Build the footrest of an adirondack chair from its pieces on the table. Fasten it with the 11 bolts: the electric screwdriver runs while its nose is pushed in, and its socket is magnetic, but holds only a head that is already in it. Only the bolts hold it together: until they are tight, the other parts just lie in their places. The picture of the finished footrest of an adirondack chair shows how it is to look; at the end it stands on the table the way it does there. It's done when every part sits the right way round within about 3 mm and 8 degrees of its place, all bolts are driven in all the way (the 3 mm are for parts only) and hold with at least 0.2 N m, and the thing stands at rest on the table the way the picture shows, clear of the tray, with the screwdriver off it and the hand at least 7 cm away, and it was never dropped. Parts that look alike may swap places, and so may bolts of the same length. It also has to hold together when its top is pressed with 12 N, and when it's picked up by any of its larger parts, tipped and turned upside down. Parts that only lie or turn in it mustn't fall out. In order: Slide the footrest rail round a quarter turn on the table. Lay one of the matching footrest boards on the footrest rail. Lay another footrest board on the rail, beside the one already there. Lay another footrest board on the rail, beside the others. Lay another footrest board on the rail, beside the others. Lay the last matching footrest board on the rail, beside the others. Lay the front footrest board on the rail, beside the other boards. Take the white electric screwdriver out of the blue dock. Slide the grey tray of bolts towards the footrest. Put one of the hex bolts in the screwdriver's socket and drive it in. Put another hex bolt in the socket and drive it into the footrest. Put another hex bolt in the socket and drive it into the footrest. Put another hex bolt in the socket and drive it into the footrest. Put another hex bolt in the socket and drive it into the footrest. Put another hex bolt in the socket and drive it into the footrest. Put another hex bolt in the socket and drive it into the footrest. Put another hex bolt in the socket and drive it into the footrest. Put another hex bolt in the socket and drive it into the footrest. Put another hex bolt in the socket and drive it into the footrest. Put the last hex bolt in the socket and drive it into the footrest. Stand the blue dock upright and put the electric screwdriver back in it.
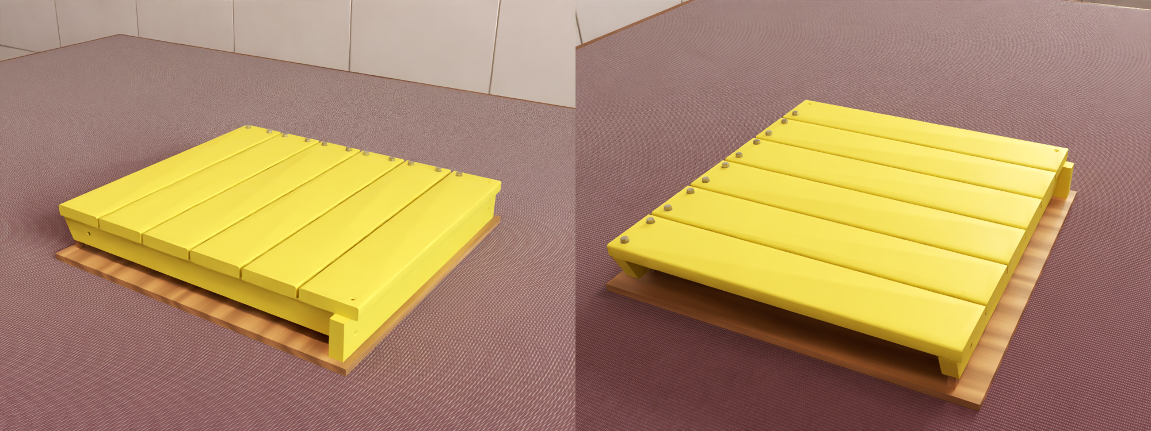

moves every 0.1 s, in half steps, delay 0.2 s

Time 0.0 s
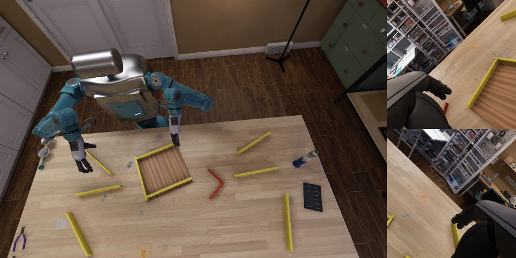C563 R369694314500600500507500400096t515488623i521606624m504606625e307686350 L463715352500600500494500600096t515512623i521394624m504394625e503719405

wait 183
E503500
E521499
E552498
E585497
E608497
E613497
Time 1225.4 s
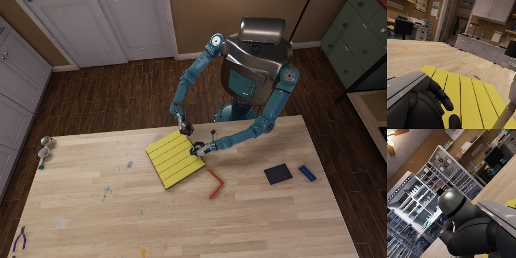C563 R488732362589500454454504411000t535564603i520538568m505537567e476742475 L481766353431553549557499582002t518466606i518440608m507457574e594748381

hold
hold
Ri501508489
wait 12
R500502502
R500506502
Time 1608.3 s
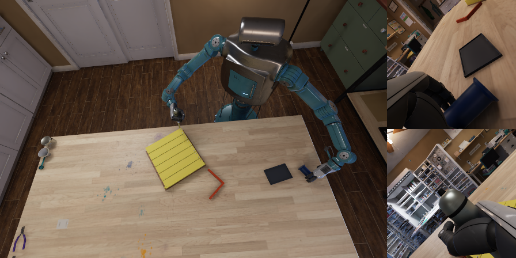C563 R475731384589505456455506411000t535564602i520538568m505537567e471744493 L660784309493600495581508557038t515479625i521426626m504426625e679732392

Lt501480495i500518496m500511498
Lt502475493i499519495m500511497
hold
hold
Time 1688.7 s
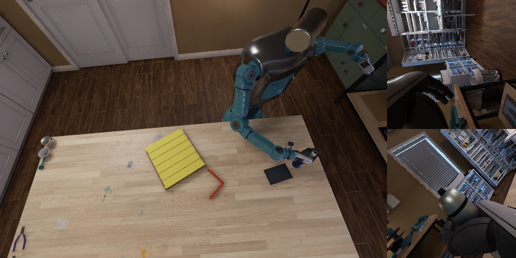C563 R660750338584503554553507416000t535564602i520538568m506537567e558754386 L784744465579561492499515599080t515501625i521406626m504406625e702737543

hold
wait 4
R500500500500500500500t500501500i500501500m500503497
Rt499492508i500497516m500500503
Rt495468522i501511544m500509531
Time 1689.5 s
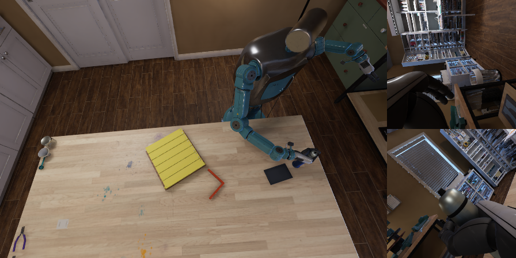C563 R659750338584502554553507416000t535564602i520538568m505537567e558754386 L784744465579561492499515599080t515501625i521406626m504406625e702737543

Rt488447522i502546556m499534551
Rt482439511i505567539m498566548
Rt488461502i500552511m499558525
Rt491475496i498523497m500528505
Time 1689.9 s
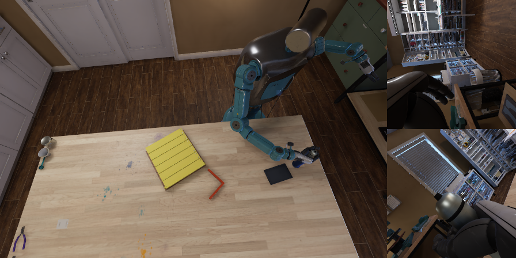C563 R659749338584502554553507416022t528523626i522565624m504556613e558754386 L784744465579561492499515599080t515501625i521406626m504406625e702737543

Ri498510497m500513499
hold
Ri500503499
hold
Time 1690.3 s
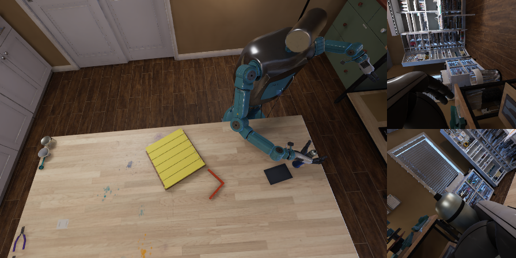C563 R659750338584502554553507416096t516489624i521604625m504603626e558754386 L784744465579561492499515599080t515501625i521406626m504406625e702737543

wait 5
R497500500
R495500497
R493500495
R488500492
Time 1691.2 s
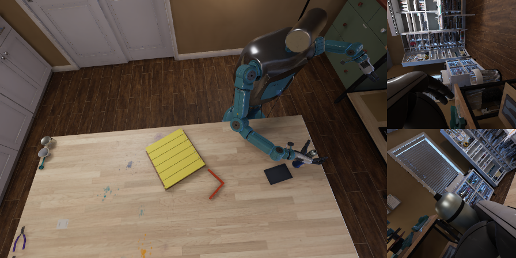C563 R659750338584502554553507416096t515488623i521606624m504607626e558754386 L784744465579561492499515599080t515501625i521406626m504406625e702737543

R479498486
R468498479
R459496474
R447492466
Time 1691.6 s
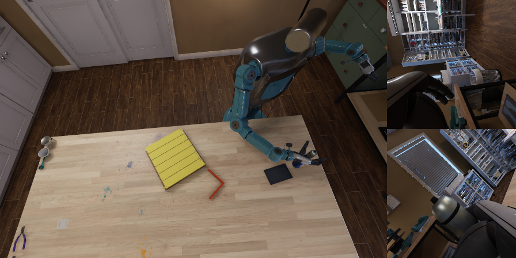C563 R656749335584502554553507416096t515488623i521606624m504607626e556753386 L784744465579561492499515599080t515501625i521406626m504406625e702737543

R439490459
R436488459
R436486462
R445486467
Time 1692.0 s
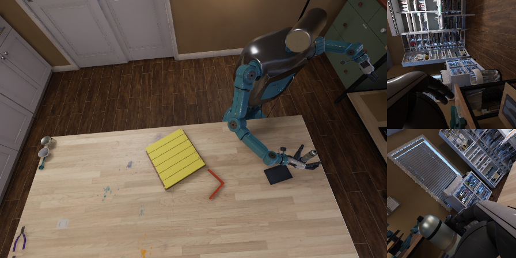C563 R643748327584502553553507416096t515488623i521606624m504607626e552750383 L784744465579561492499515599080t515501625i521406626m504406625e702737543

R457490473
R471494480
R482496487
R491498495
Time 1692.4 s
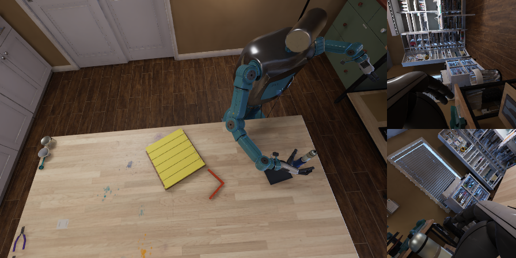C563 R634745321584502554553507416096t515488623i521606624m504607626e549747381 L784744465579561492499515599080t515501625i521406626m504406625e702737543

hold
hold
hold
hold
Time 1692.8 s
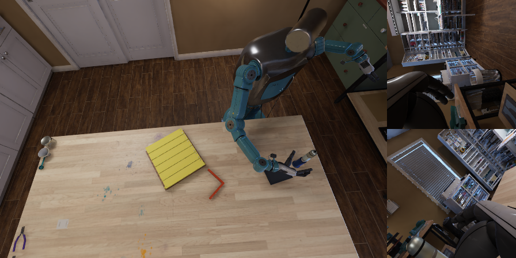C563 R632745320584502554553507416096t515488623i521606624m504607626e549747381 L784744465579561492499515599080t515501625i521406626m504406625e702737543

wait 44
E493500
E476499
E451498
E423496
E395494
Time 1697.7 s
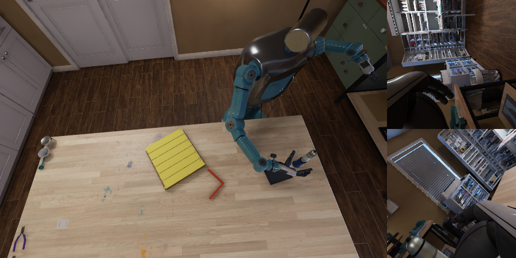C563 R632745320584502554553507416096t515488623i521606624m504607626e549747381 L784744465579561492499515599080t515501625i521406626m504406625e702737543

E371493
E352492
E339492
E332491
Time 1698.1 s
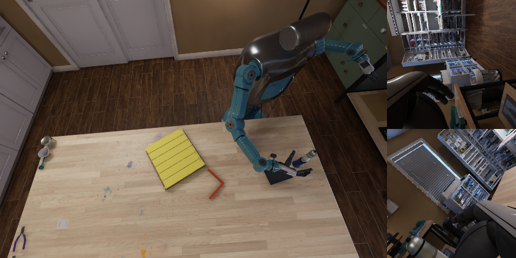C563 R632745320584502554553507416096t515488623i521606624m504607626e549747381 L784744465579561492499515599080t515501625i521406626m504406625e702737543

E332491
E338491
E350492
E368493
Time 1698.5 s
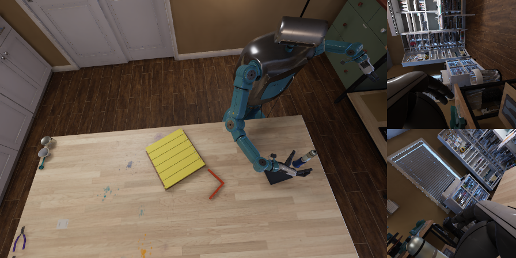C563 R632745320584502554553507416096t515488623i521606624m504607626e549747381 L784744465579561492499515599080t515501625i521406626m504406625e702737543

E392494
E420496
E450497
hold
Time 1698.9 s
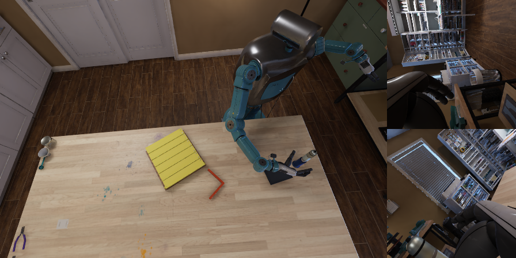C563 R632745320584502554553507416096t515488623i521606624m504607626e549747381 L784744465579561492499515599080t515501625i521406626m504406625e702737543

hold
hold
hold
hold
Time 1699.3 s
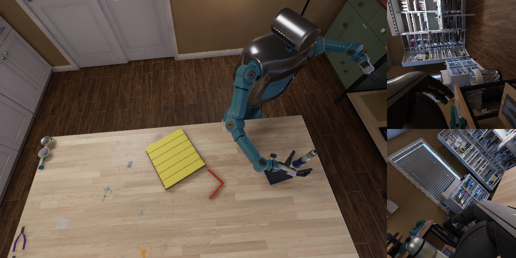C563 R632745320584502554553507416096t515488623i521606624m504607626e549747381 L784744465579561492499515599080t515501625i521406626m504406625e702737543

hold
hold
hold
hold
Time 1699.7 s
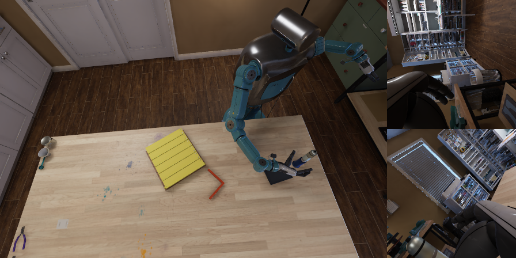C563 R632745320584502554553507416096t515488623i521606624m504607626e549747381 L784744465579561492499515599080t515501625i521406626m504406625e702737543

hold
hold
hold
hold
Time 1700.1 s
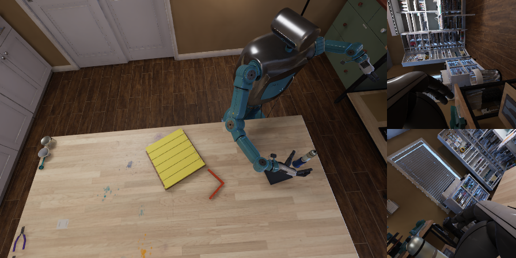C563 R632745320584502554553507416096t515488623i521606624m504607626e549747381 L784744465579561492499515599080t515501625i521406626m504406625e702737543

done
